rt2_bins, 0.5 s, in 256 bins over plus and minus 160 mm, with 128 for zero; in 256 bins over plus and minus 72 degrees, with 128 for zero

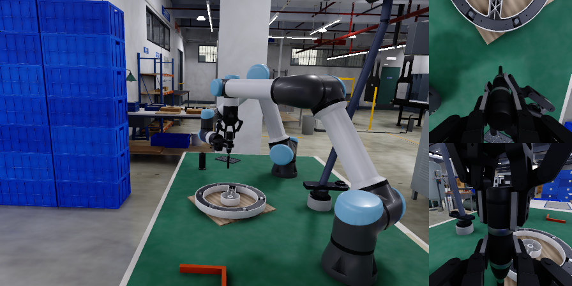R 405 -257 204, -50 87 0, 87 50 0, 29. L 401 -250 261, 0 -1 -100, 100 0 0, 29. Camera 462 1150 542, 1 -97 -23, -100 -2 3

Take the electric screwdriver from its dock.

0 128 128 128 128 128 128 98 128 128 128 128 128 128 255
